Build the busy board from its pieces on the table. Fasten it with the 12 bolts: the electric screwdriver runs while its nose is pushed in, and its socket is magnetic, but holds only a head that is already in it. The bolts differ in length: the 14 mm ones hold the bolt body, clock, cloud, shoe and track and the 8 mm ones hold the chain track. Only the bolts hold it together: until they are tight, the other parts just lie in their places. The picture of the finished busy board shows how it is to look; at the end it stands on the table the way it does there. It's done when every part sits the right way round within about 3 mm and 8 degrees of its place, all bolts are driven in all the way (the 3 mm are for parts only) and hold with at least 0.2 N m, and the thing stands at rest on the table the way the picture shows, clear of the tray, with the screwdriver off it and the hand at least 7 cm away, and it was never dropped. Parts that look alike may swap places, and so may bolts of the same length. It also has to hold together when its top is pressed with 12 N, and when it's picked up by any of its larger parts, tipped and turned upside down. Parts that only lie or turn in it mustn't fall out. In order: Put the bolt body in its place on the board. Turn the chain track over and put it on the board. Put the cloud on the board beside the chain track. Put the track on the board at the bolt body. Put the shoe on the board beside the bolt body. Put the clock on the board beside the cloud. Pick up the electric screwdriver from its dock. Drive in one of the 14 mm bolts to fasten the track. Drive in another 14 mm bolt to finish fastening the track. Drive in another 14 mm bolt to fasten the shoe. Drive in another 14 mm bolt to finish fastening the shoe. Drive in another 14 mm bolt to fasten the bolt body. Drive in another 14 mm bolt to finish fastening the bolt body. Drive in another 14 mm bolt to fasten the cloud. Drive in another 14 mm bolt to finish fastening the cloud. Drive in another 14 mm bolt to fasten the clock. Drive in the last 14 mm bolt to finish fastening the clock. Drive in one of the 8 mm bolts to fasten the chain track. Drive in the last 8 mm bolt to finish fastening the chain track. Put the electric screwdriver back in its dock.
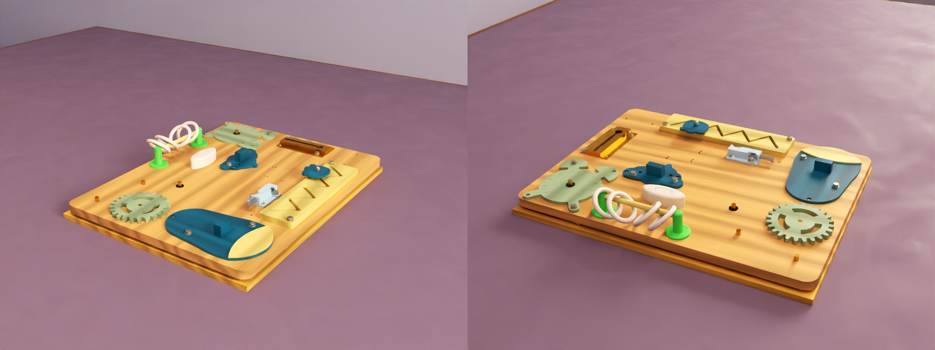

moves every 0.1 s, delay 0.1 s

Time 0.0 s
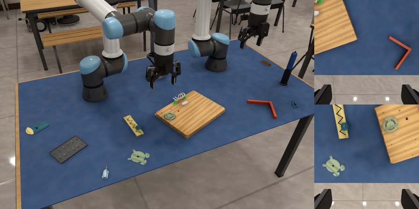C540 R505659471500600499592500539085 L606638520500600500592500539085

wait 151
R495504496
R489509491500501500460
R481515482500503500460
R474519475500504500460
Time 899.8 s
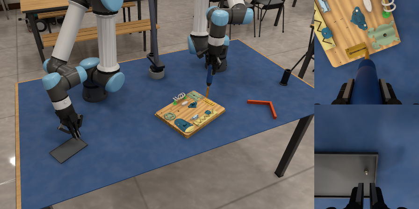C540 R404724463523595481564500577008 L570682540500600500464500593032

L500504500
L500503500
L500503500
L500503500
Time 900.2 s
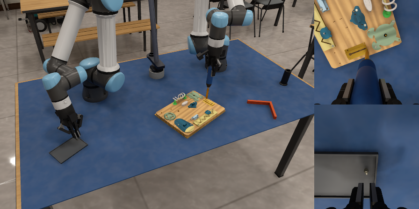C540 R404724463523595481564500577008 L570685540500600500464500593032

L500504500
L500504500
L500504500
hold
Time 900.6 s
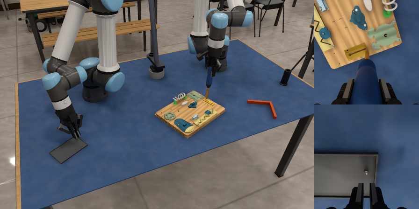C540 R404724463523595481564500577008 L570685540500600500464500593032

hold
hold
hold
hold
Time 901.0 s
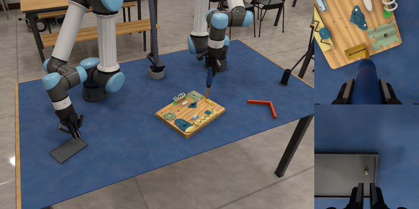C540 R404724463523595481564500577008 L570686540500600500465499593032

L500504501
R500501500
R500504499 L500504500
R500507499 L500504500
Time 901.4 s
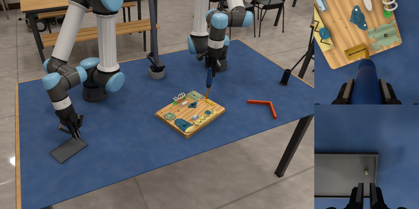C540 R404724463523595480564500577008 L570686540500600500464500593032

R499509499
R499508499 L500504501
R500507500 L500505501
R500505499
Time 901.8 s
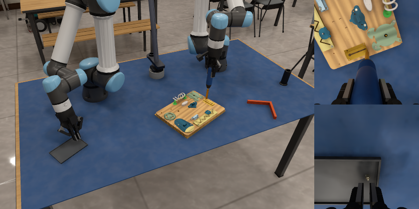C540 R404728463523595481564500577008 L570686540500600500464500593032

R500503499 L500504500
R500502499
hold
L500505501
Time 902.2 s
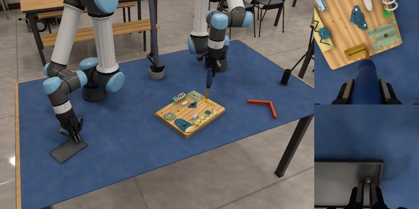C540 R404729462523595481564500577008 L570686540500600501464499593032

R500500500500500500503
R500500500500500500503
R500500501500500500497
hold
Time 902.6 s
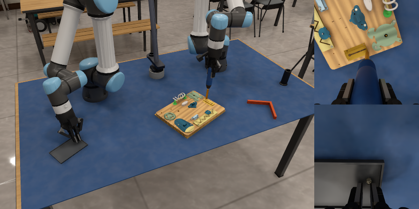C540 R404729462523595480564500577010 L570687540500600500464500593032

R501501500
R501502500500500500504 L500505500
hold
hold
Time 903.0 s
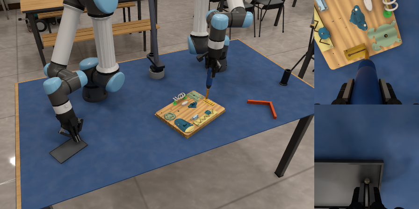C540 R404729462523595480564500577005 L570687540499600501464499593032

hold
hold
hold
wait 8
R500502500500500500490
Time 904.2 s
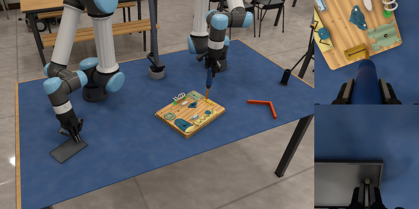C540 R404729462523595480564500577004 L570687540499600501464499593032

hold
hold
hold
hold
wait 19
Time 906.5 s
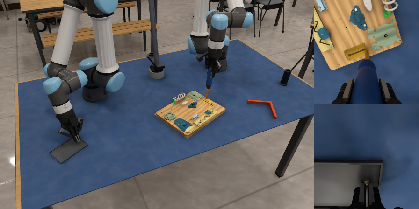C540 R404729462523595480564500577002 L570687540499600501464499593032

hold
hold
hold
hold
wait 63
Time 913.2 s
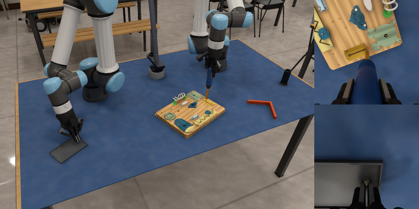C540 R404729462523595480564500577002 L570687540499600501464499593032

hold
hold
hold
hold
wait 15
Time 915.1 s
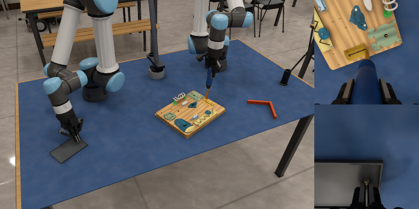C540 R404729462523595480564500577002 L570687540499600501464499593032

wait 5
R500498500 L500501501
R500491500 L501494501
R504484502503502500500 L500482500
R512481506508506500500 L498467497500503500500
R519483508511509501500 L491461495500508500500
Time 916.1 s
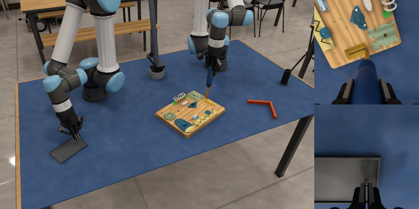C540 R405726463523596482565499576002 L570683540499600500464500593032

R523489509513510501500 L481469491501513500500
R524493509515511500500 L473479489501517500500
R525494510515512500500 L469485489501519500500
R525495510515512500500 L469487488500519501500
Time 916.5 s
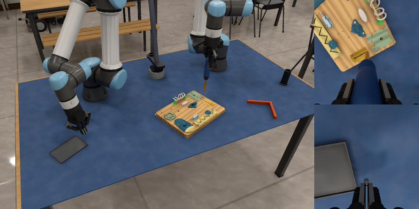C540 R416720467520598498577485561002 L561669536500600501486499599032

R524497510515512500500 L468490487500519501500
R523498510515512500500 L467491487500519501500
R523497510515512500500 L467492488500519501500
R524497510515512500500 L468492491499519501500
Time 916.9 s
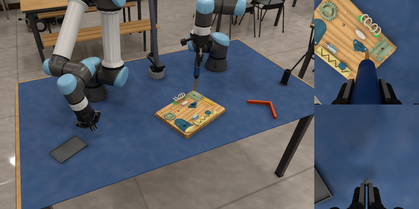C540 R425719471521597514586476544002 L549665532500600501511499599032

R525497510515512500500 L468493490499519501500
R525498510515512500500 L468494487500519501500
R524499510515512499500 L467497488500519500500
R524499511515512499500 L467497488500519500500
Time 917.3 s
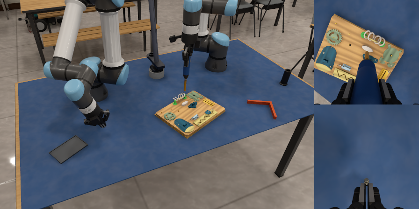C540 R436717475524592530593469522002 L534663527500600501539499592032

R523498512515512500500 L469496488500519501500
R523498513515512500500 L469496488500519501500
R524498512515512500500 L469496488499519501500
R524499513515512500500 L468497485500518500500
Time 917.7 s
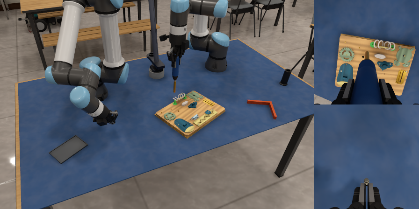C540 R446717480530584545594467498002 L520661523500600501564499577032

R522499513515512500500 L468498485500518500500
R521499514515513499500 L469499486500519501500
R520499514515513499500 L467499486500519501500
R521499515515512500500 L465500487500519500500
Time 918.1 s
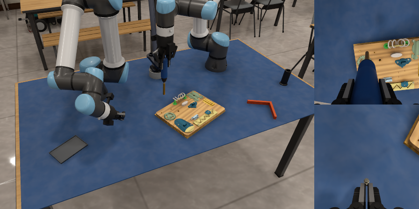C540 R456716486539573556592471474002 L506661517500600501583499555032

R521498516515512500500 L467501488500519500500
R521498517514512500500 L469501489499517501500
R521499516515513500500 L470504487500515501500
R521499516515513500500 L475506488500511501500
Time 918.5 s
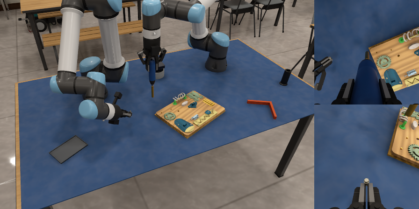C540 R466715493550560563585480452002 L491661512500600501595499530032

R520499516515512500500 L485509493500506500500
R518499516514512500500 L492508498
R516499515512511500500 L498506499
R515498515509509500500 L500503500
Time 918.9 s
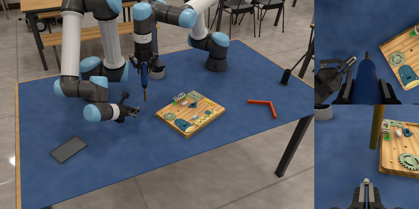C540 R475715500561546564575493434002 L483665508500600501598499519032

R513498512506505500500 L501501500
R509499509503503500500
R505500506
R502500504
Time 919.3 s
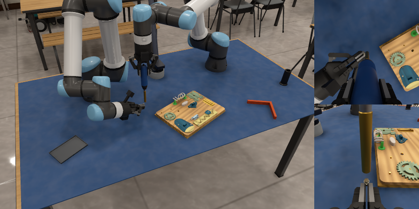C540 R480714505567540563569500427002 L484666508500600501598500519032

hold
R500500500
hold
hold
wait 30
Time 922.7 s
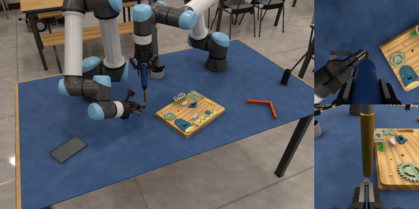C540 R481714506567540563568500427002 L484666508500600501598500519032

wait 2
L498499499
L497500499
L498501499
L499501500
L500502500
